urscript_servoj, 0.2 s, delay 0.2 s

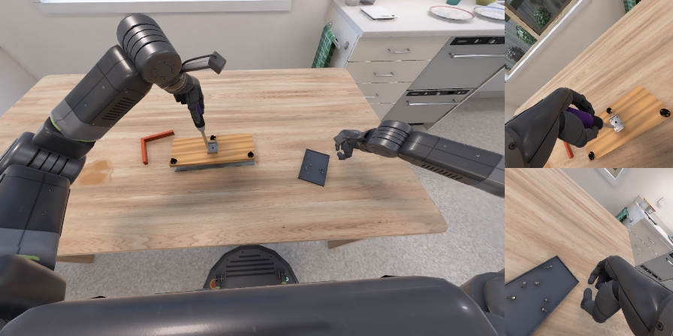R joints 70 75 -83 116 44 -57 62, 469 -345 56, 0 1 -100, 99 -11 0, 1, tips 18 35 107, 18 59 107, 6 43 74, -10 40 66, -22 39 59. L joints 77 32 -55 109 51 -104 59, 511 127 223, -7 1 -100, -100 -2 7, 22, tips 15 -27 124, 23 -63 124, 7 -67 124, -11 -43 56, -22 -42 51. Torso joints 244. Base. Head -3 53. Camera 108 -6 558, 53 -3 -85, -6 -100 0
servoj([1.2296, 1.3041, -1.4475, 2.0321, 0.7620, -0.9868, 1.0900]) # right
rq_move(252) # right
set_thumb([0.018, 0.035, 0.107]) # right
set_index([0.018, 0.059, 0.107]) # right
set_middle([0.006, 0.043, 0.074]) # right
set_ring([-0.010, 0.040, 0.066]) # right
set_little([-0.022, 0.039, 0.059]) # right
servoj([1.3460, 0.5649, -0.9572, 1.9025, 0.8846, -1.8212, 1.0312]) # left
rq_move(195) # left
set_thumb([0.015, -0.027, 0.124]) # left
set_index([0.023, -0.063, 0.124]) # left
set_middle([0.007, -0.067, 0.124]) # left
set_ring([-0.011, -0.043, 0.056]) # left
set_little([-0.022, -0.042, 0.051]) # left
set_torso([0.244])
set_base([0.000, 0.000, 0.0000])
set_head([-0.0590, 0.9224])

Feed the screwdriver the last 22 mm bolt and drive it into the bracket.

rq_move(253) # right
set_index([0.018, 0.059, 0.108]) # right
set_ring([-0.010, 0.041, 0.065]) # right
servoj([1.3240, 0.5721, -0.9652, 1.9147, 0.8690, -1.8072, 1.0375]) # left
rq_move(236) # left
set_thumb([0.015, -0.048, 0.118]) # left
set_index([0.022, -0.054, 0.121]) # left
set_middle([0.007, -0.057, 0.120]) # left
set_ring([-0.010, -0.042, 0.056]) # left
set_base([0.000, 0.000, -0.0002])
